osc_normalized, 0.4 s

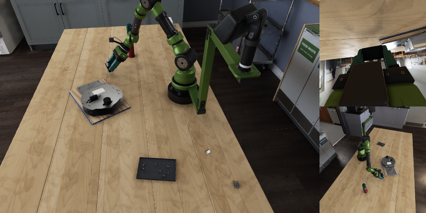R 391 -247 61, 68 19 -71, -27 96 0, 55. Camera 250 957 765, -9 -75 -65, -99 13 0

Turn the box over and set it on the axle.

[0.045, 0.196, 0.065, -0.049, 0.312, -0.308, 0.03]
